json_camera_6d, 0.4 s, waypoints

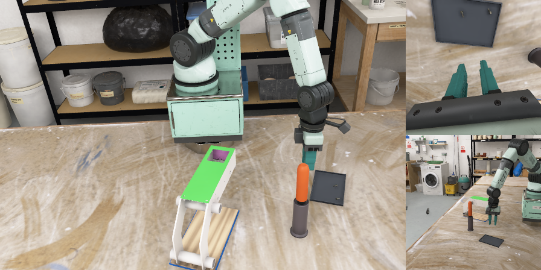R 314 82 1160, 6 84 54, -6 54 -84, 27. Camera 1579, -8 -84 -54
{"arm": {"position": [0.314, 0.082, 1.160], "rotation": [0.996, -0.015, -0.083, -0.062, 0.540, -0.840], "gripper": 0.027}}

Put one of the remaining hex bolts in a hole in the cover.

{"arm": {"position": [0.399, 0.122, 1.186], "rotation": [0.998, -0.059, -0.023, 0.013, 0.540, -0.842], "gripper": 0.024}}
